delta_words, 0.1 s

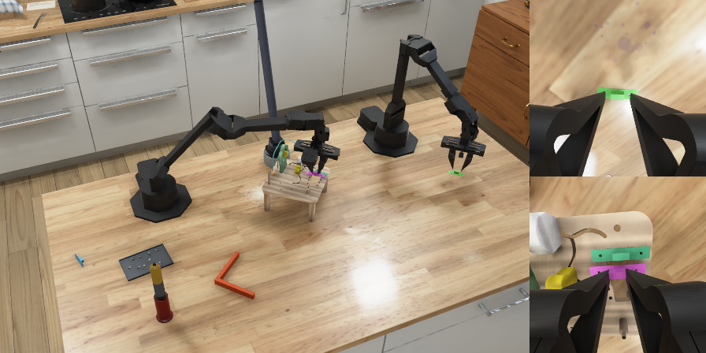R 156 1189 1505, -2 100 -1, 94 2 -35, 17. L 692 1274 1632, 0 100 0, -91 0 42, 28. Camera 1310, -1 63 78, 100 1 0

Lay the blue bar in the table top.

R right 1 down 3 tipaway 0 close 4 L down 3 tipaway 0
